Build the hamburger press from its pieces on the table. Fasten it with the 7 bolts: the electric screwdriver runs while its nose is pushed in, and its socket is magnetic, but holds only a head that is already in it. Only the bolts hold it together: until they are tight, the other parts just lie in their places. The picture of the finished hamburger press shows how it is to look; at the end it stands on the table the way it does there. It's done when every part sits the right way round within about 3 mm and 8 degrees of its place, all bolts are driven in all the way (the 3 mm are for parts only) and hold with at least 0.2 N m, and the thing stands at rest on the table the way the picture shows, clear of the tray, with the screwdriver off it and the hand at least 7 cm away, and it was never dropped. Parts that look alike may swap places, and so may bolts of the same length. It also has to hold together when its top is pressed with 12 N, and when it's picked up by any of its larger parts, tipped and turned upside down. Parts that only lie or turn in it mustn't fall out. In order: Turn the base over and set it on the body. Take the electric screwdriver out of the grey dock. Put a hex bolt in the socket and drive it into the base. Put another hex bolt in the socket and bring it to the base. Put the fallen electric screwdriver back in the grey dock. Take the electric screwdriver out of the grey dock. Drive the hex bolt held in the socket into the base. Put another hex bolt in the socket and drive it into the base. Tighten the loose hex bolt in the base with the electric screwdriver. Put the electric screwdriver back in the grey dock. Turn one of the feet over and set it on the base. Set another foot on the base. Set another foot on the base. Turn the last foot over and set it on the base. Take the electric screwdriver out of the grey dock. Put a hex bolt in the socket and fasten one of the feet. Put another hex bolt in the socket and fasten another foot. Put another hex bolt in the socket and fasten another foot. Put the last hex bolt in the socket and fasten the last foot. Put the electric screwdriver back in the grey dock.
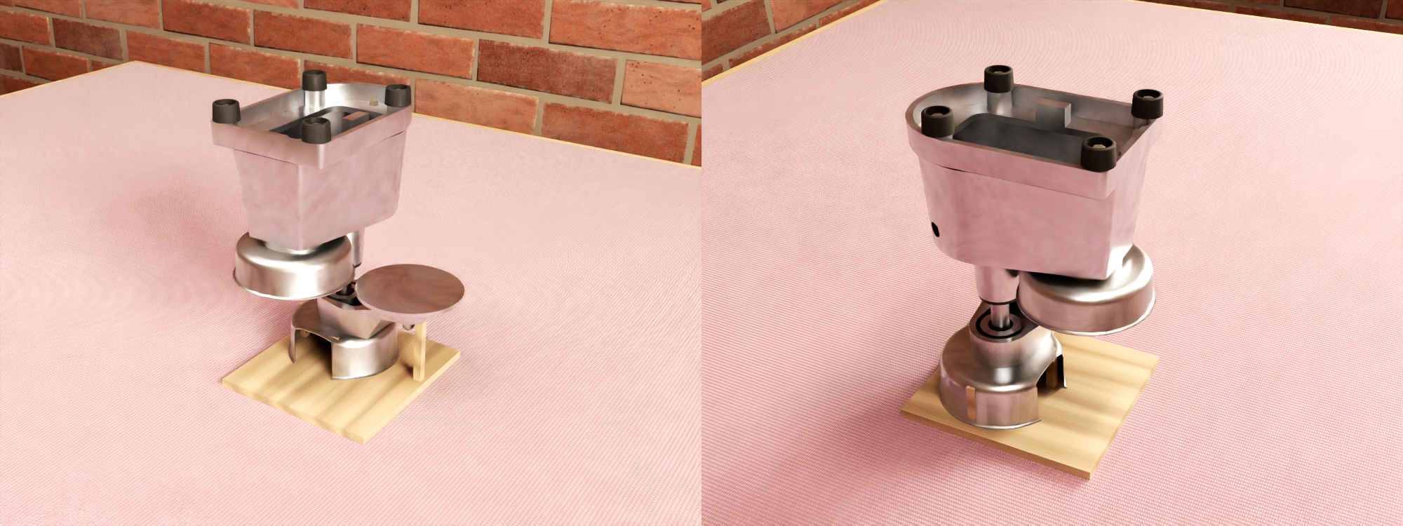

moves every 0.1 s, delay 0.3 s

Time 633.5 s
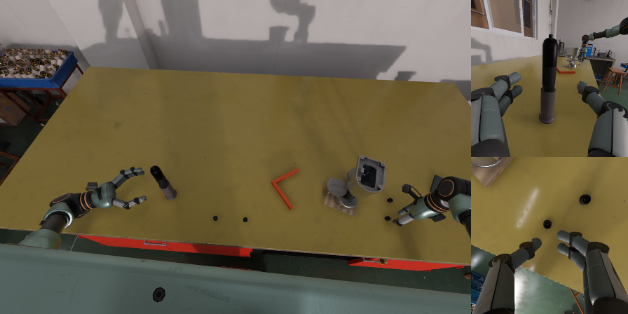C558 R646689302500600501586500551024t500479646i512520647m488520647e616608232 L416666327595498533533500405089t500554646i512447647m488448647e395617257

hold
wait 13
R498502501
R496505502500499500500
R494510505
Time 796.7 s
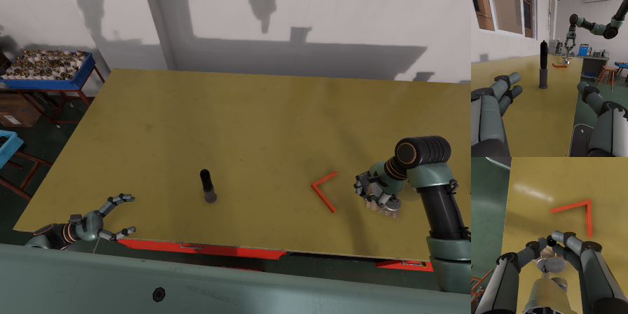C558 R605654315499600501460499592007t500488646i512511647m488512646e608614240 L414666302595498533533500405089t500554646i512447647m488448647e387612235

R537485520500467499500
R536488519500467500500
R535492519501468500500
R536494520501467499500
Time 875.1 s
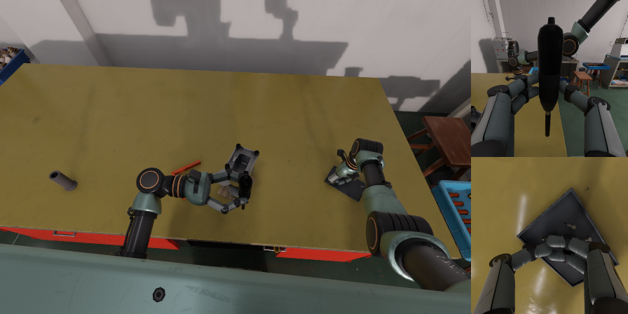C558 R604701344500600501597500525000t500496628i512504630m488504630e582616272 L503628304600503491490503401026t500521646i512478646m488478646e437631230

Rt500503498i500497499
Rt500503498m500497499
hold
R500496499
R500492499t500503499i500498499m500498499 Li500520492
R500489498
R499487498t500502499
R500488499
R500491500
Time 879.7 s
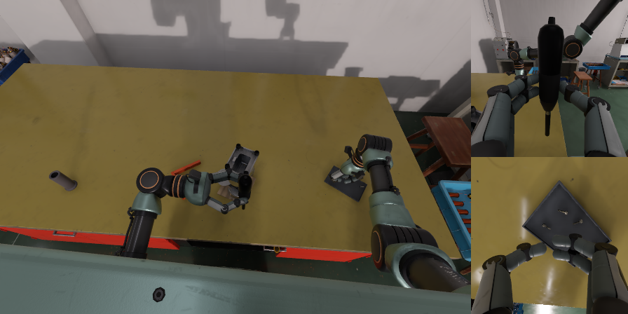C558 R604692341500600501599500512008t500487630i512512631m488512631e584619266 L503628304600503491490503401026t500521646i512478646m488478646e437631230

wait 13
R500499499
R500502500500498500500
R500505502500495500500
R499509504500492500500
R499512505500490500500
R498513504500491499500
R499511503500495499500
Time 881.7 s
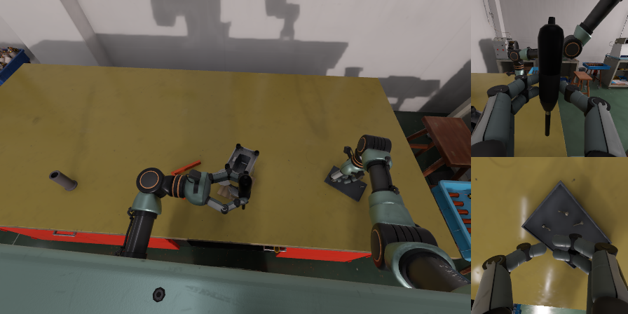C558 R605694342500600501599500516008t500487630i512512631m488512631e584618268 L503628304600503491490503401026t500521646i512478646m488478646e437631231

R499508501500498500500
R499504500
hold
hold
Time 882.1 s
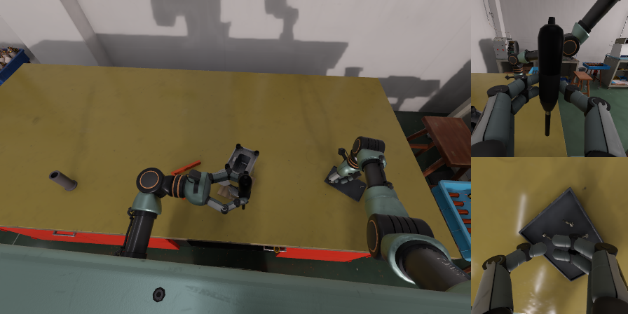C558 R605700344501600500597499526008t500487630i512512631m488512631e583616272 L503628304600503491490503400026t500521646i512478646m488478646e437631230

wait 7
Rt500506500i500495500m500495500
hold
Ri500495500m500495500
Rt500504500i500495500m500495500
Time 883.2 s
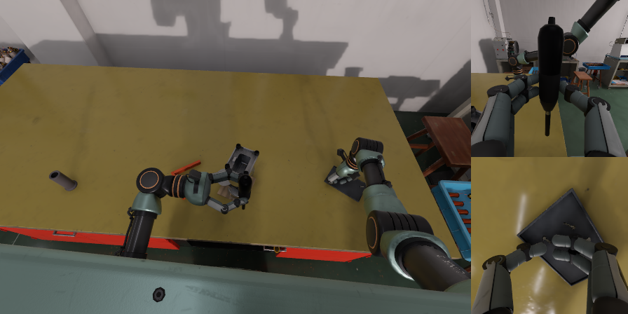C558 R604701344500600501596500526008t500487630i512512631m488512631e582616272 L503628304600503491490503401026t500521646i512478646m488478646e437631230

Rt500501499i500499499m500498499
Rt500503497i500497498m500497498
Rt500505497i500496498m500496498
hold
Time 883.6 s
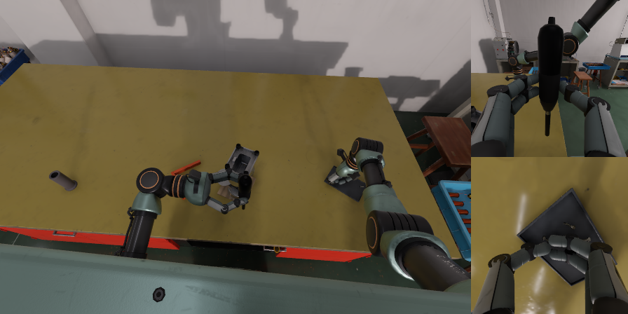C558 R604701344500600501596500526000t500494630i512506631m488506631e582616272 L503628304600503491490503401026t500521646i512478646m488478646e437631230

Ri500497499
Ri500497499
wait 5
R500496499
R500492499t500502499i500498499
R500488498
R499487498
R499489498m500498499
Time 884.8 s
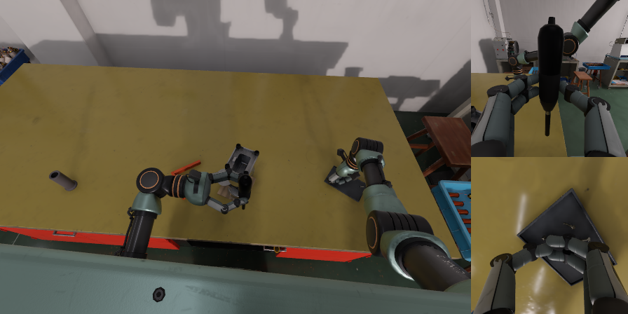C558 R604700344500600500596500526000t500496628i512504630m488504630e583616272 L503628304600503491490503401026t500521646i512478646m488478646e437631230

R500493499
R500496499
hold
hold
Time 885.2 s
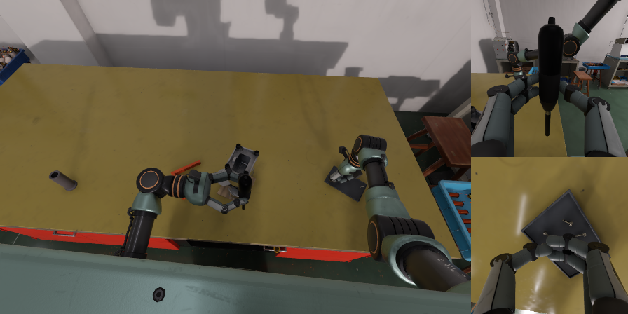C558 R604696344500600501596500526000t500496629i512504630m488504630e583617270 L503628304600503491490503401026t500521646i512478646m488478646e437631231

Lt500475489
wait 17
Rt500503498i500497499m500497499
R500497498500502500500t500507495i500494496m500494496
R500495497500504500500t500509494i500493496m500493496
R501493495500507500500t500504496i500497497m500497497
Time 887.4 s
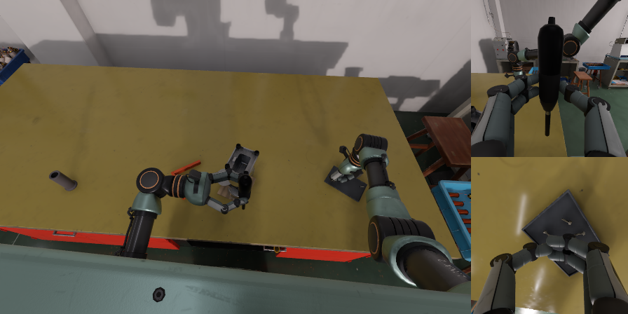C558 R604695344500600501596500526000t500496629i512504630m488504630e583617270 L503628304600503491490503401026t500521646i512478646m488478646e437631230

R500493495501508500500t500497500i500503500m500503500
R500493495501507500500t500492502i500507501m500506501
R499495496500505500500m500506501
R499496497500503500500 Li500518494
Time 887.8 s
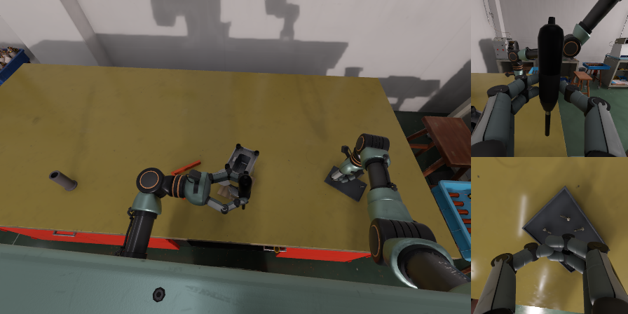C558 R605693343500600501598500518000t500496627i512504629m488504629e584618267 L503628304600503491490503401026t500521646i512478646m488478646e437631230

R499498499m500502501
hold
hold
hold
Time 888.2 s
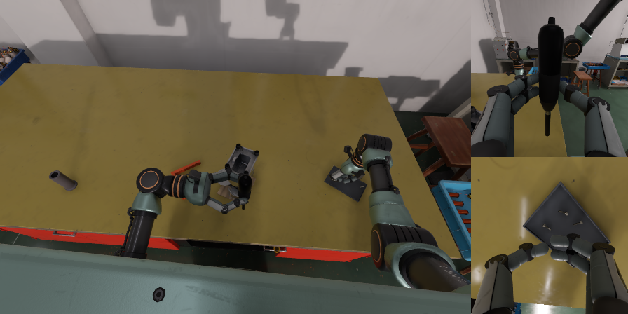C558 R604692342500600501599500513003t500489629i512510630m488509630e584619266 L503628304600503491490503401026t500521645i512478646m488478646e437631231

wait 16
Rt500499500i500501500m500501500
R500501500500498500500
R500504501500496500500t500498500i500502500m500502500
R499509504500493499500
R499512505500491499500
R499513504500492500500t500499500m500501500
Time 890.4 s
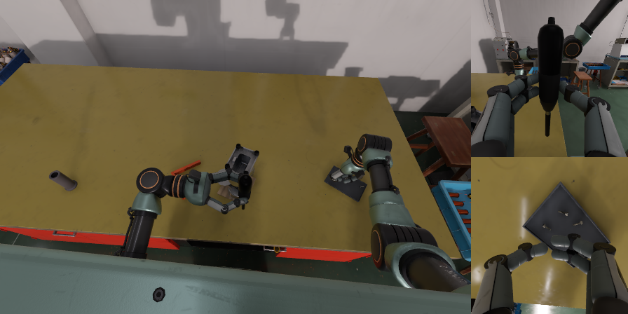C558 R605693342500600501599500515005t500489629i512510630m488510631e584618267 L503628304600503491490503401026t500521645i512478646m488478646e437631231

R500511502500494500500
R499508500
R499504500
R500502499
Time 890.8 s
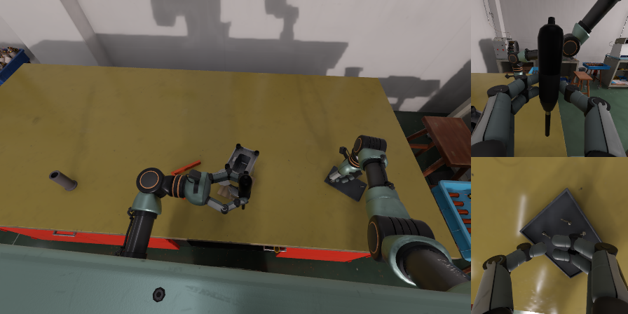C558 R605698344500600501597500526008t500487629i512512630m488512631e583616271 L503628304600503491491503400026t500521645i512478646m488478646e437631230

hold
hold
R499498499
hold
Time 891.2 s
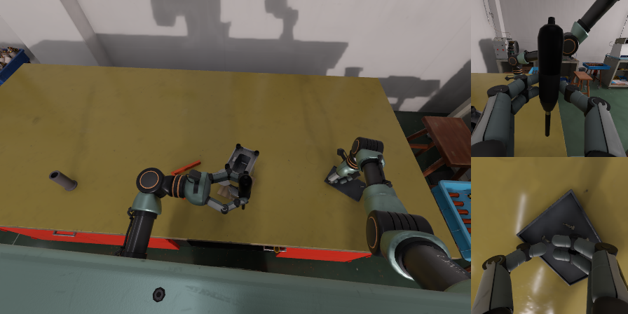C558 R605701344501600501596499527008t500487629i512512630m488512631e582616272 L503628304600503491490503401026t500521645i512478646m488478646e437631230

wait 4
Rt500505500i500495500m500495500
hold
Rt500505500m500495500
Rt500504500i500495500m500495500
R500499499t500499500i500499500m500499500
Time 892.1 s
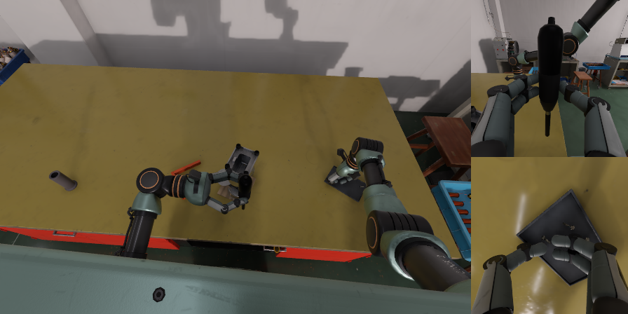C558 R605700344501600501596499527002t500490629i512509631m488509631e582616272 L503628304600503491490503401026t500521645i512478646m488478646e437631230

Rt500501499i500498499m500498499
Rt500504497i500497498m500496497
Rt500505497i500496498
hold
hold
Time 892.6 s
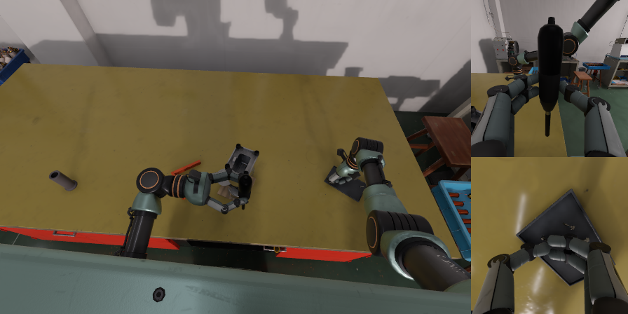C558 R605701344501600501596499527000t500492629i512505630m488505631e582616272 L503628304600503491490503401026t500521645i512478646m488478646e437631230

Rm500497499
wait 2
Rt500503499
R499498499m500498499
R499496499t500502499
R499493498t500502499
R499489498
R499487499
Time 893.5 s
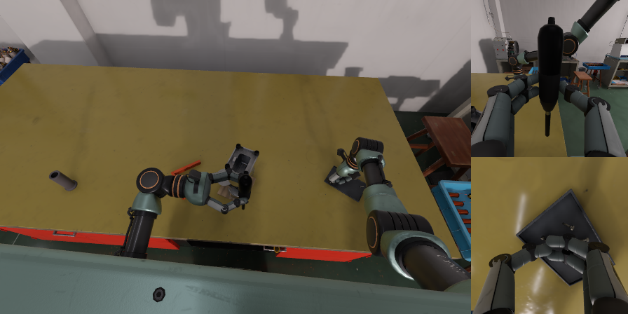C558 R605700344501600501596499527000t500495628i512504629m488503629e582616272 L503628304600503491490503401026t500521645i512478646m488478646e437631230

R500488500
R500492500
R500495499
hold
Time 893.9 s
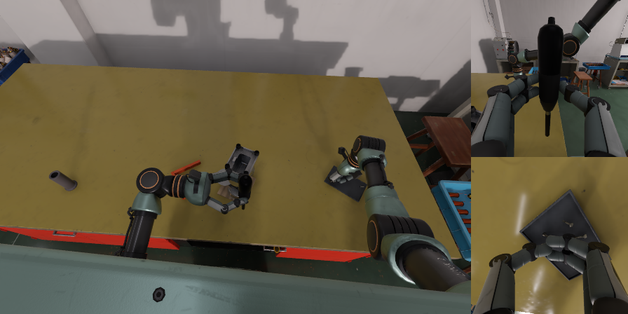C558 R604696344501600501596499527000t500495628i512504629m488503629e583617270 L503628304600503491490503401026t500521645i512478646m488478646e437631230

hold
hold
hold
hold
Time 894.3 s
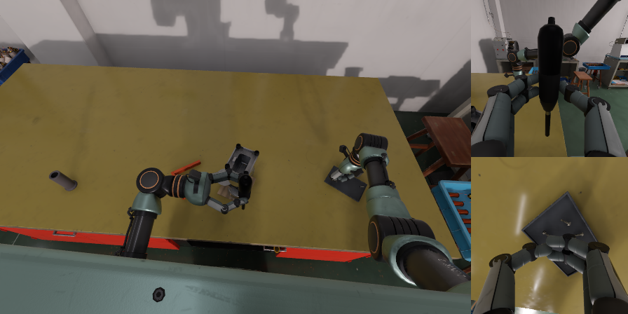C558 R605695344501600501596499527000t500495628i512504629m488503629e583617270 L503628304600503491490503401026t500521645i512478646m488478646e437631230

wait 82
R500498498t500499500i500501500m500501500
R500497497t500496501i500504501m500505501
R500497496t500493501i500507501m500508501
R501496495
R501496495t500495501i500505501
R501496497m500503500
R500497498i500502500
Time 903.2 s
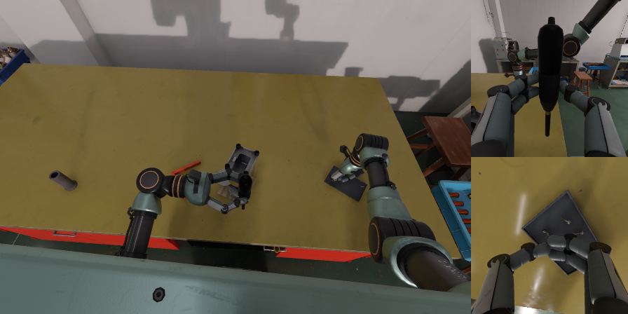C558 R605694343501600501596499527001t500490629i512508630m488508630e584617268 L503628304600503491490503401026t500521645i512478646m488478646e437631230

Rm500501500
hold
R499499499
hold
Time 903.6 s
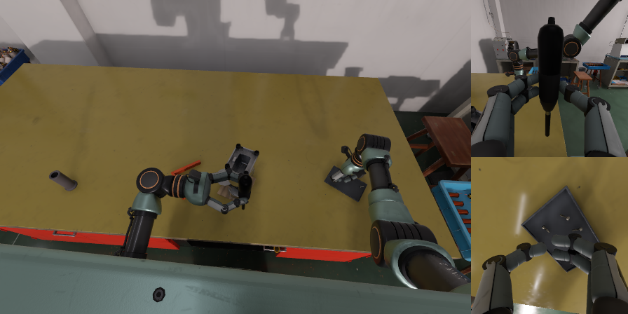C558 R605693342501600501596499527008t500487630i512512631m488512630e584618267 L503628304600503491490503401026t500521645i512478646m488478646e437631230

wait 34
R499501500500502500500
R499505500500504500500
R498510501500507500500
R498513502501509500500
R498513501501508500500
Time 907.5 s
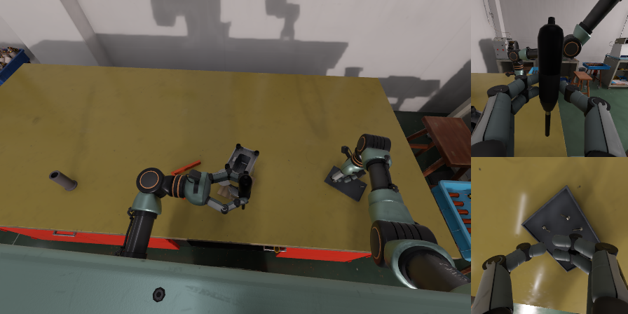C558 R605694343500600500597499526008t500487630i512512630m488512630e584618268 L503628304600503491490503401026t500521645i512478646m488478646e437631231

R498512499500505500500
R499508499500503500500
R499504500
hold
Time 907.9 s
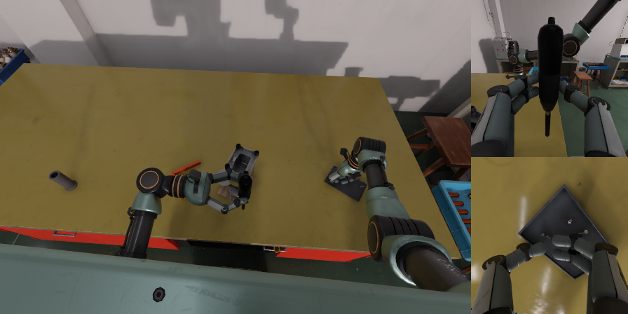C558 R604700343500600501599500515008t500487630i512512630m488512630e583616271 L503628304600503491490503400026t500521645i512478646m488478646e437631230

R499500499
hold
hold
hold
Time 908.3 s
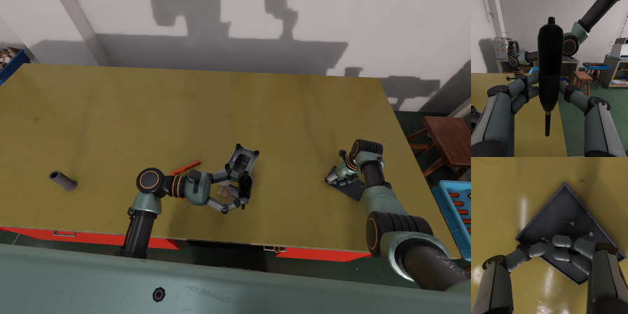C558 R604702344500600501599500513008t500487630i512512630m488512630e582616272 L503628304600503491490503400026t500521645i512478646m488478646e437631230

hold
R500499499
R500500499
hold
Rt500505500i500495500m500495500
hold
Rt500505500
Rt500504500i500495500m500495500
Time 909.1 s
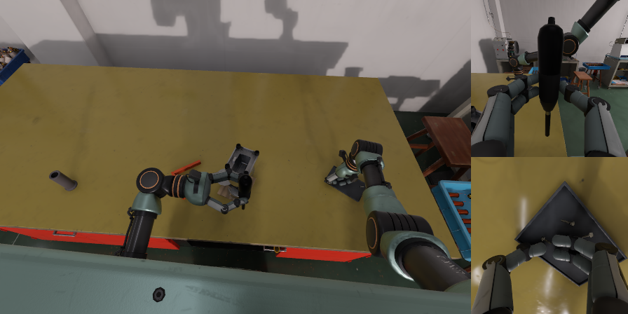C558 R604702344500600501599500513008t500487630i512512630m488512630e583616272 L503628304600503491490503401026t500521645i512478646m488478646e437631231

Rt500499500i500499500m500500501
R499500499t500501499i500498499m500499499
Rt500503498i500497499m500497499
Rt500505497i500496498m500496498
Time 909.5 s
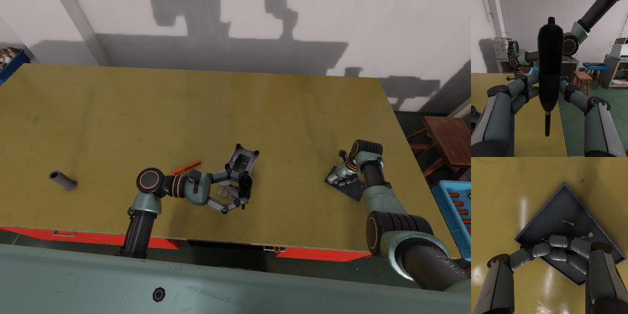C558 R604702344500600501599500513000t500493629i512506630m488506630e582616272 L503628304600503491490503401026t500521645i512478646m488478646e437631231

Rt500504498
Rt500502500i500499500m500499500
hold
hold
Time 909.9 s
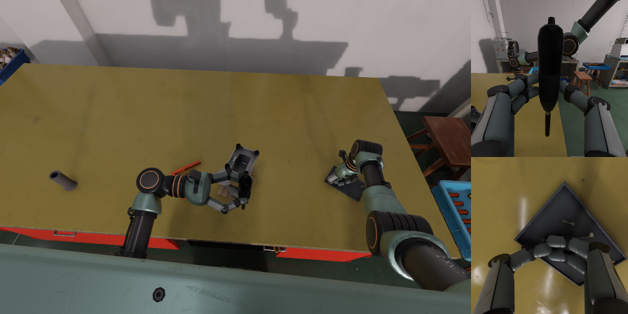C558 R604702344500600501599500513000t500494628i512504629m488504629e582616272 L503628304600503491490503401026t500521645i512478646m488478646e437631231

R500498499m500499500
R499496499
R499492499t500502499
R499489498i500498499m500498499
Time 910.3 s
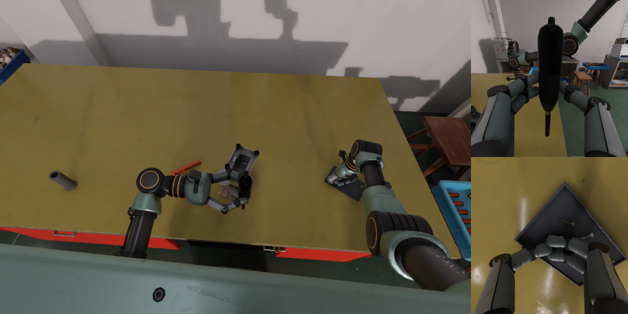C558 R604702344500600501599500513000t500495629i512504630m488504630e582616272 L503628304600503491490503401026t500521645i512478646m488478646e437631231

R500487498
R500489499
R500491499
hold
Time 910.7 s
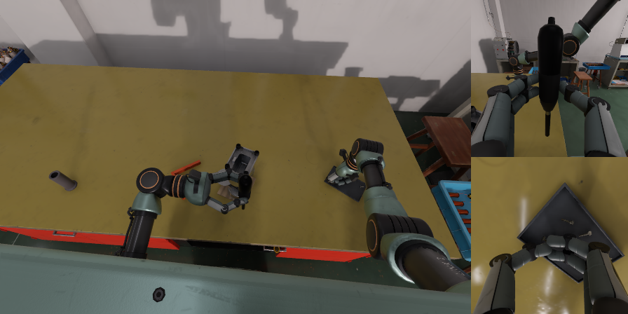C558 R604700343500600501599500513000t500495629i512504630m488504630e583617270 L503628304600503491490503401026t500521645i512478646m488478646e437631230

hold
hold
hold
hold
